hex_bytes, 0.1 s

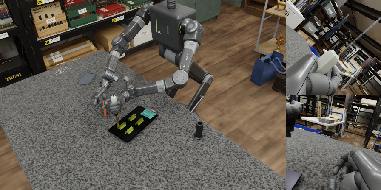R -307 1070 1249, 12 82 -56, -70 -33 -63, 2, tips 17 35 106, 18 59 108, 7 44 74, -10 40 66, -21 39 59. L -268 950 1139, -93 -4 -37, -37 14 92, 0, tips 34 -65 102, 21 -41 64, 5 -39 65, -10 -35 60, -22 -33 58. Base. Camera 1155, -3 61 79, 100 5 0

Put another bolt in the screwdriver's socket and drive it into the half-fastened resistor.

800800800800800800FB180080080080080080080080080080080080080080080080280C7F8800800800FFF800800800800800800800800800800800800800800800800800800
